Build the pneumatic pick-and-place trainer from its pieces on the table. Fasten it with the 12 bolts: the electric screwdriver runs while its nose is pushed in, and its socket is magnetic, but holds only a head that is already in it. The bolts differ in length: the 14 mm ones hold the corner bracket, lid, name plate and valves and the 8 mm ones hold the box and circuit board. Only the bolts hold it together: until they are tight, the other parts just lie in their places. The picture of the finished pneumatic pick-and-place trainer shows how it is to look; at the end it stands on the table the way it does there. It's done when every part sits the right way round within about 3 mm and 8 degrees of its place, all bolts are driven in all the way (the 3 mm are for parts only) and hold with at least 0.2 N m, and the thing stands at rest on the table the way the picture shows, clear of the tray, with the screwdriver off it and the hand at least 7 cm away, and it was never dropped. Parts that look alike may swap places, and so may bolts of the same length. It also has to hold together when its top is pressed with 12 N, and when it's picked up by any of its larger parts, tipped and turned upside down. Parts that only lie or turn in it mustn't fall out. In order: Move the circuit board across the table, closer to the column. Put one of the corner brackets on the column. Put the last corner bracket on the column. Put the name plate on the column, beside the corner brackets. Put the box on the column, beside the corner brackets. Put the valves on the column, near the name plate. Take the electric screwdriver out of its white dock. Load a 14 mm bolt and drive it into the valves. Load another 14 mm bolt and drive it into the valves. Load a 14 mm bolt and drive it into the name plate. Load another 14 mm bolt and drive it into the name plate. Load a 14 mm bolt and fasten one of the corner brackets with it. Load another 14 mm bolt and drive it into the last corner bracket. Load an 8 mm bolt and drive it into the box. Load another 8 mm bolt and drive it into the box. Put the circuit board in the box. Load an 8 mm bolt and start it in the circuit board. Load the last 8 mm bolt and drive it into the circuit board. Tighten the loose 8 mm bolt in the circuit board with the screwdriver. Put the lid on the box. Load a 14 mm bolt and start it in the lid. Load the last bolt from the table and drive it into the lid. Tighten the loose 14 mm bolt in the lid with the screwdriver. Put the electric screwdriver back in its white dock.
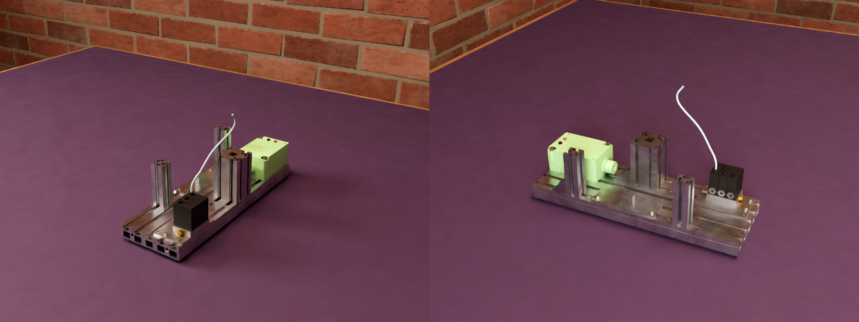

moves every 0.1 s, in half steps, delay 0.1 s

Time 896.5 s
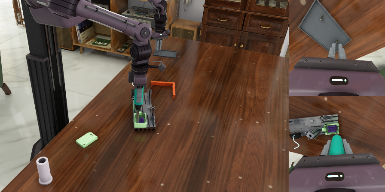C532 R497674519500600501508501400036e433570501 L528710726500600499413499451008e473588728

hold
R495498497
hold
R495498497
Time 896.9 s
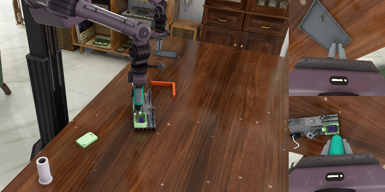C532 R496674519500600501508501400036e432570500 L528710726500600499413499450008e473588728

hold
hold
R496500495
hold
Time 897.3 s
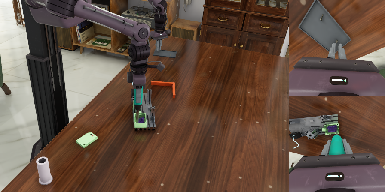C532 R496674519501600501508501400036e431570500 L528710726500600499413499450008e473588728

R497498497
hold
R499500498
R500500500
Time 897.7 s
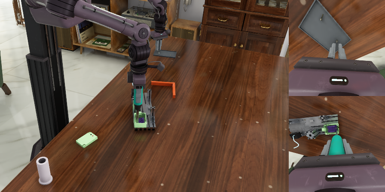C532 R496674518501600502508502400036e431570500 L528710726500600499413499450008e473588728

R498500501
hold
hold
hold
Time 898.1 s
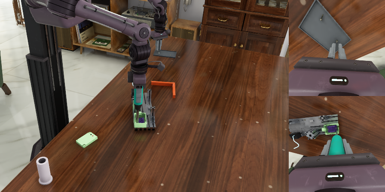C532 R496674519500600501508501400036e432570500 L528710726500600499413499451008e473588728

hold
hold
hold
hold
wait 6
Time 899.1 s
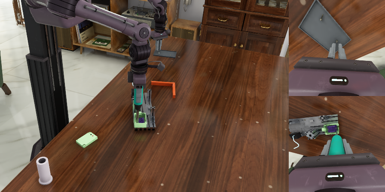C532 R496674519500600501508501400036e432570500 L528710726500600499413499451008e473588728

hold
R499502498
R499504498
R499506498
R499510498
R499510498
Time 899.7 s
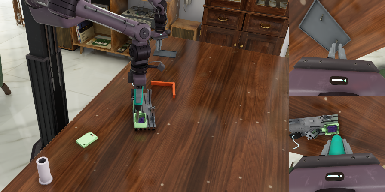C532 R496674519500600501508501400036e432570500 L528710726500600499413499451008e473588728

hold
hold
hold
R497502497
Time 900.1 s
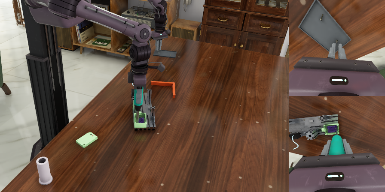C532 R497675519500600500508500400036e433570501 L528710726500600499413499451008e473588728

R497498497
R497498497
R499498498
hold
